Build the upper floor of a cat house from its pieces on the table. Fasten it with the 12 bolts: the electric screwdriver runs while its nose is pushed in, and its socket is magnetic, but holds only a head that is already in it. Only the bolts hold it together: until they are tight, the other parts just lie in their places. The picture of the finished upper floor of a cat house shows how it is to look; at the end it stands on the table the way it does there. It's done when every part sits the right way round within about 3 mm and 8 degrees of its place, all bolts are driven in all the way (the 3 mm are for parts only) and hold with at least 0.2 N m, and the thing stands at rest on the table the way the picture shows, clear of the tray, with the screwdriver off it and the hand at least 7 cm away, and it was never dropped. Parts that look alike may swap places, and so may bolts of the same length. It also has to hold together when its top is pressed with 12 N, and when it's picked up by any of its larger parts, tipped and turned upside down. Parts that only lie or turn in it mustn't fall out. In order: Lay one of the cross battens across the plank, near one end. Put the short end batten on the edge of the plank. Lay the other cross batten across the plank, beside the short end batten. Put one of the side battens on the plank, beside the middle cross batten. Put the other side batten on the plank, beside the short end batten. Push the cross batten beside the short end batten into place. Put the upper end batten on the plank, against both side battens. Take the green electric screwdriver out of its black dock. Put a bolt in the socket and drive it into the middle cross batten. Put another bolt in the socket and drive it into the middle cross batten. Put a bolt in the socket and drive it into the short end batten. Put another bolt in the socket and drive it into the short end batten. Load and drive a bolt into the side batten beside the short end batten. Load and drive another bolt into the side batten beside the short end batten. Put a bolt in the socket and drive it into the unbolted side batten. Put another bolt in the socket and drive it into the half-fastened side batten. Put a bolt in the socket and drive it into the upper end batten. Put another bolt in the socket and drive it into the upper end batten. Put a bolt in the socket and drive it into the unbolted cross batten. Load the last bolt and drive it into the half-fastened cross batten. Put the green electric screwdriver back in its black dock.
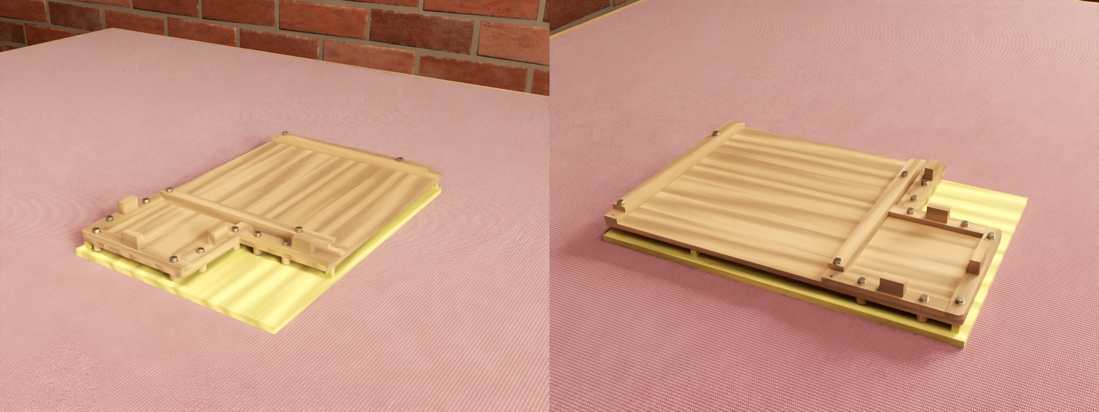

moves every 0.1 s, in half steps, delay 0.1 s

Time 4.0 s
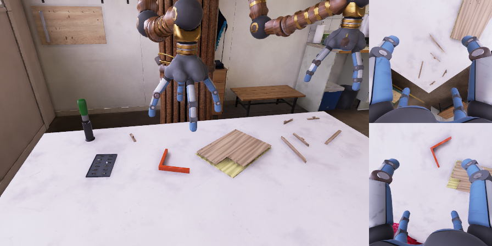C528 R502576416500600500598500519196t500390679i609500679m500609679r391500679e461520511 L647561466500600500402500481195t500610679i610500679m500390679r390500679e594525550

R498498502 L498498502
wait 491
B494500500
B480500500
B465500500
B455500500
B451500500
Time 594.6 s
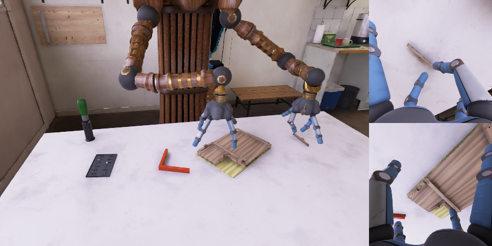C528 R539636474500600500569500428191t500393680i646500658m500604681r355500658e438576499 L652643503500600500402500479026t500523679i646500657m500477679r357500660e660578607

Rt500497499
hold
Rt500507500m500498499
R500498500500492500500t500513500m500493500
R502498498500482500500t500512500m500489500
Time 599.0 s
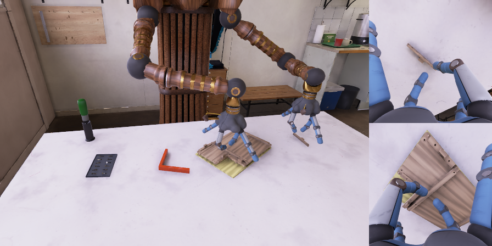C528 R551644461500600501574500567026t500477663i646500657m500523663r354500658e452559490 L652643503500600500402500479026t500523679i646500657m500477679r357500660e661578607

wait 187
R496500502
R498504504
R499512506
R499518506
R501518506
R500514504
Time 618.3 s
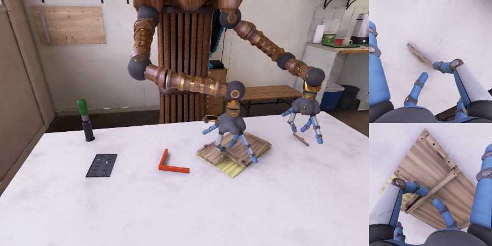C528 R551647462499600501574500567026t500477663i646500657m500523663r354500658e452561491 L652643503500600500402500479026t500523679i646500657m500477679r357500660e661578607

R498510502
R498508500
hold
hold
hold
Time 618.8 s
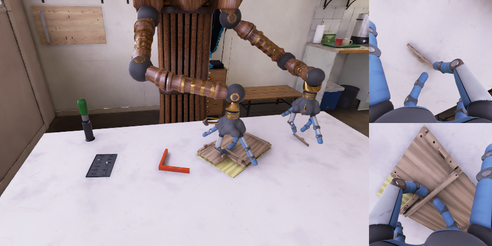C528 R551650462500600501574500567026t500477663i646500657m500523663r354500658e453563492 L652643503500600500402500479026t500523679i646500657m500477679r357500660e661578607

R496498502
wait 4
R498500502
R498502502
R496504500
R496504500
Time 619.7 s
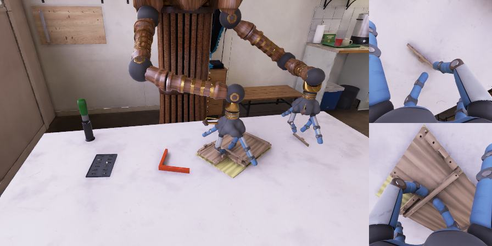C528 R551650462500600501574500567026t500477663i646500657m500523663r354500658e452563492 L652643503500600500402500479026t500523679i646500657m500477679r357500660e661578607

R498502500
hold
R498500500498500498500
hold
hold
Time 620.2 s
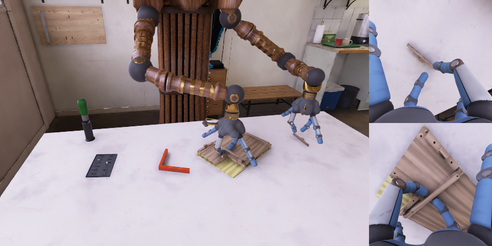C528 R551651462500600500574500567025t500478663i646500657m500522663r354500658e452563492 L652643503500600500402500479026t500523679i646500657m500477679r357500660e661578607

Rt500499500
hold
Rm499501500
Rt500504500m500496500
Rm500495500
Rt500505500
Rt500504500m500496500
Rt500502499i499500501m500497498r501500500
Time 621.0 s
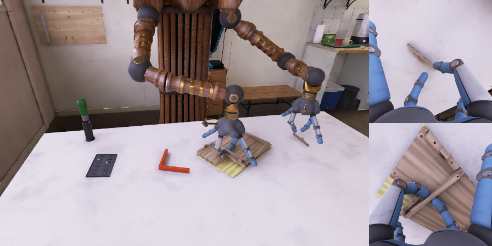C528 R551651462500600500574500567018t500481662i646500657m500519663r354500658e452563492 L652643503500600500402500479026t500523679i646500657m500477679r357500660e661578607

Rt500505497i496500504m500492495r504500503
Rt500507495i491500507m500489492r508500506
Ri491500507r508500506
Ri492500506m500492495r508500506
Rt500505497i492500506r508500506
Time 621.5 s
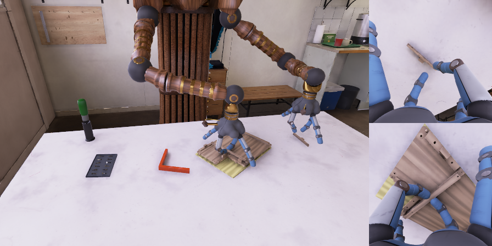C528 R551651462500600500574500567008t500486661i638500664m500513660r361500663e452564492 L652643503500600500402500479026t500523679i646500657m500477679r357500660e661578607

Ri492500505r508500505
Ri492500505r508500505
Ri492500505m500491495r508500505
Ri492500505r508500505
Ri493500504r509500505
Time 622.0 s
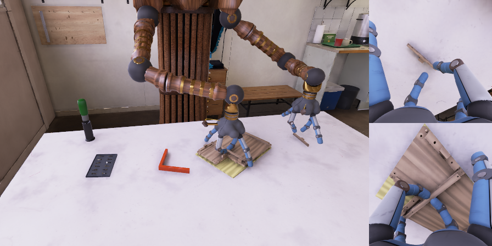C528 R551651462500600500574500567008t500486661i627500672m500513661r373500671e452564492 L652643503500600500402500479026t500523679i646500657m500477679r357500660e661578607

Rt500504497i496500502m500493495
Rt500504498m499494496r509500504
Rt500503499i498500501m499495497
Rm499496497r509500504
Rt500502499m499497498r507500504
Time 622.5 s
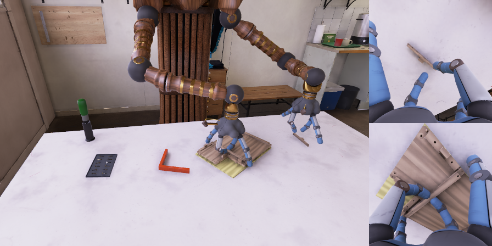C528 R551651462500600500574500567008t500486661i620500676m501513661r375500672e452563492 L652643503500600500402500479026t500523679i646500657m500477679r357500660e661578607

Rt500501499m499498498r506500503
Ri502500498m499498499r504500503
Ri505500497r501500501
Rt500502499i506500497m499497498
Ri502500499m499496497r504500502
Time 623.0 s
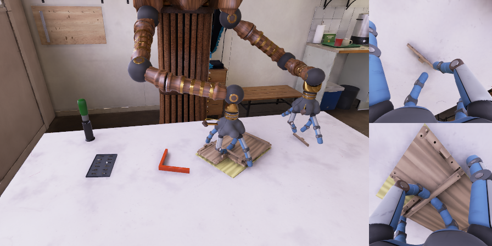C528 R551651462500600500574500567009t500485662i620500675m501514662r374500672e452563492 L652643503500600500402500479026t500523679i646500657m500477679r357500660e661578607

Ri497500501m499495497r506500503
Rr507500504
Ri496500502r508500504
hold
Rm499496498
Rr506500503
Ri502500499m499497498r505500503
Ri503500498r503500502
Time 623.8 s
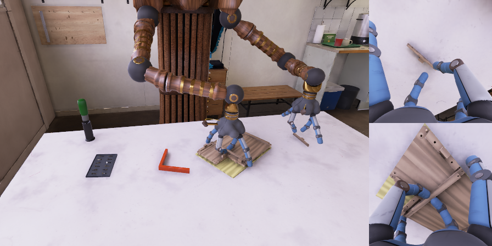C528 R551651462500600500574500567009t500485662i618500676m500514662r375500672e452563492 L652643503500600500402500479026t500523679i646500657m500477679r357500660e661578607

Rt500501499i505500498r502500501
Ri505500497r501500500
Ri504500498r501500500
Rt500502499m499496498
Rt500503499i498500501m499495497r504500502
Ri495500503r506500503
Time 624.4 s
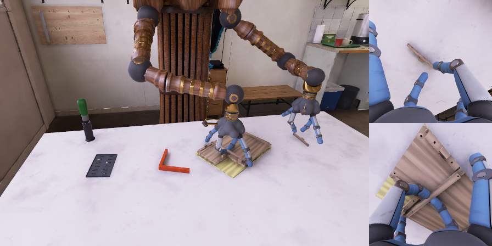C528 R551651462500600500574500567009t500485662i625500672m500514661r374500671e452563492 L652643503500600500402500479026t500523679i646500657m500477679r357500660e661578607

Ri493500503
Rt500502499m499496498
Rt500501499i500500499m499497498r504500503
Ri506500497m499498499r502500501
Rt500501500i509500496r498500500
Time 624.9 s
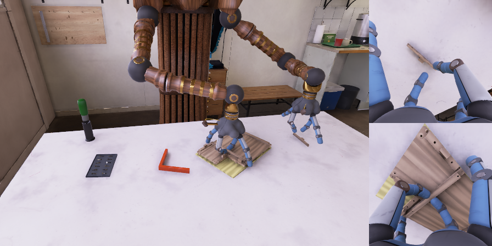C528 R551651462500600500574500567009t500486662i618500675m500514662r375500672e452563492 L652643503500600500402500479026t500523679i646500657m500477679r357500660e661578607

Ri510500495r496500498
Rt500501500i507500496r496500498
Ri505500497m499498499r496500498
Rt500500499i504500497m499499499r496500497
Ri505500497r496500497
Ri505500497r496500497
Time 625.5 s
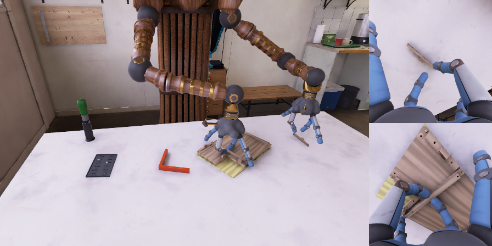C528 R551651462500600500574500567010t500485662i631500669m500514662r368500669e452563492 L652643503500600500402500479026t500523679i646500657m500477679r357500660e661578607

Rt500502499i503500498m500497498
Rt500503498i496500502m500495497r503500502
Rt500505497i493500505m500492495r507500504
Ri492500505r508500505
Rt500504498i492500505m500494496r508500505
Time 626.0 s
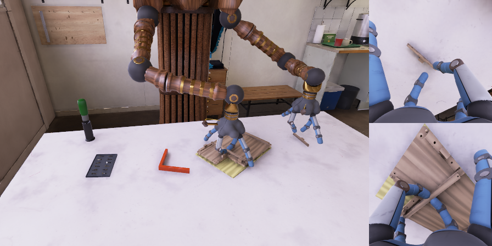C528 R551651462500600500574500567008t500486662i631500669m500513661r370500669e452564492 L652643503500600500402500479026t500523679i646500657m500477679r357500660e661578607

Rt500503498i492500505m500495497r508500505
Rt500502499i492500504m500496498r509500505
Rr507500504
Ri498500501m499497498r506500503
Rt500501499i502500499m499498498r504500502
Ri505500497m499499499r501500500
Ri508500495r497500498
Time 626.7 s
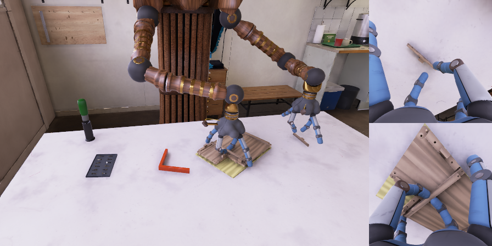C528 R551651462500600500574500567009t500485662i620500675m500514662r374500672e452563492 L652643503500600500402500479026t500523679i646500657m500477679r357500660e661578607

Ri509500495m500497498r496500498
Rt500502499i504500498m500496498r499500499
Ri497500502m500495497r504500502
Ri493500504r507500504
Ri493500504r507500504
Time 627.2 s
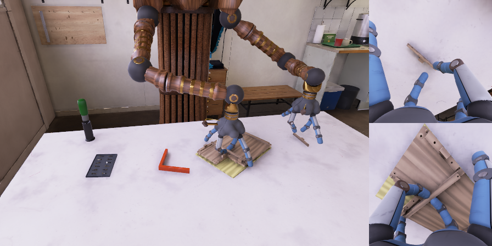C528 R551651462500600500574500567009t500485662i628500671m500514661r373500671e452563492 L652643503500600500402500479026t500523679i646500657m500477679r357500660e661578607

Rm500497498
Ri499500500r504500502
Ri501500499r502500501
Ri503500498r501500501
Ri504500498m499497499r500501500
Rt500501499i504500498r499500500
Ri504500498
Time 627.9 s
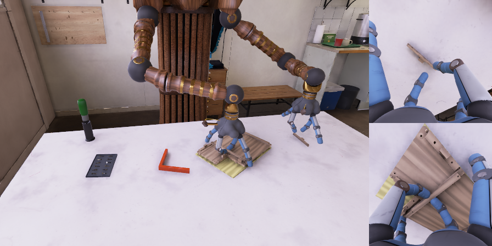C528 R551651462500600500574500567009t500485662i624500673m500514662r373500671e452563492 L652643503500600500402500479026t500523679i646500657m500477679r357500660e661578607

Ri503500498m500498498r499500499
Rt500501500i504500498m500498499r498500498
Ri504500497r496500497
Rt500501499
Ri501500499m500497498r499500500
Rt500501499i501500500m500498498
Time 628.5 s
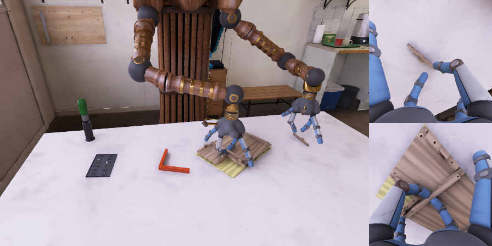C528 R551651462500600500574500567010t500485662i631500669m500514662r369500668e452563492 L652643503500600500402500479026t500523679i646500657m500477679r357500660e661578607

Rt500501500i502500499m500498499r499500500
Rt500502499i500500501m500497498r500500499
Rt500503498i496500503m500496497r503500502
Ri494500504r505500503
Rt500502499i497500502m500496498r507500504
Ri498500501
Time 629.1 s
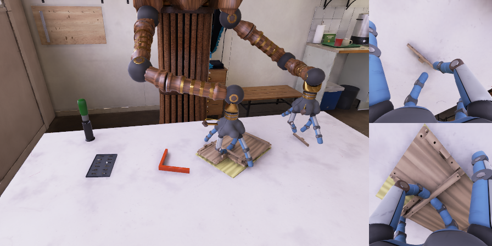C528 R551651462500600500574500567009t500485662i629500671m500514661r371500670e452563492 L652643503500600500402500479026t500523679i646500657m500477679r357500660e661578607

Ri497500501m500496498r505500503
Rr505500503
Ri497500501m500497498r504500502
Rt500501499i499500500r501500501
Ri503500499m500498499r499500499
Ri506500497r497500498
Ri506500497r496500497
hold
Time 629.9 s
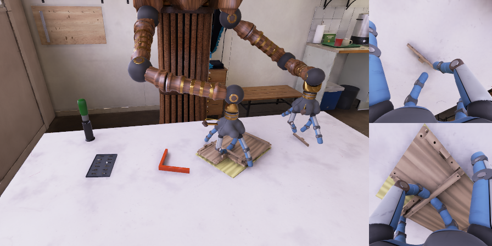C528 R551651462500600500574500567009t500485662i628500671m500514662r372500671e452563492 L652643503500600500402500479026t500523679i646500657m500477679r357500660e661578607

Rr498500499
hold
Ri499500500m500497498r501500501
hold
hold
Rr501500501
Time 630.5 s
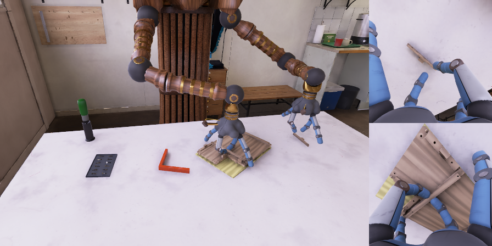C528 R551651462500600500574500567009t500485662i629500670m500514662r370500670e452563492 L652643503500600500402500479026t500523679i646500657m500477679r357500660e661578607

Rt500502499i499500501r502500501
Ri498500501
Rr502500501
Ri498500501
hold
Ri501500500
Rr499500499
Ri502500499r498500499
Rm500498499
Rt500501500i502500499r498500499
Ri502500499
Rr499500499
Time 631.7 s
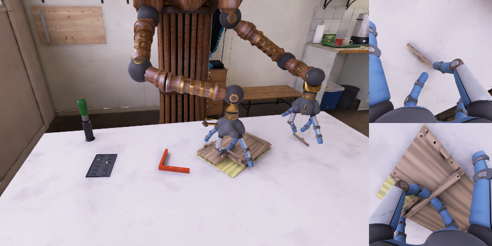C528 R551651462500600500574500567009t500485662i630500670m500514662r370500670e452563492 L652643503500600500402500479026t500523679i646500657m500477679r357500660e661578607

Ri501500499r498500499
Ri502500498m500499499r497500498
Ri504500497r496500497
Rt500499500i505500496m500499500r495500497
Rt500500499i505500497m500498499r495500497
Rr498500498
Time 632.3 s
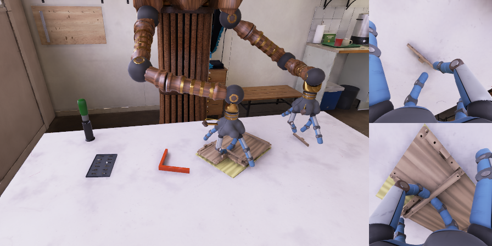C528 R551651462500600500574500567010t500485662i635500666m500515662r363500665e452563492 L652643503500600500402500479026t500523679i646500657m500477679r357500660e661578607

Rt500502499i501500500m500497498r497500498
Rt500503499i496500503m500495497r499500499
Rt500503498i494500504m500494496r501500500
Ri494500504r503500502
Rt500502499i494500504m500496498r502500501
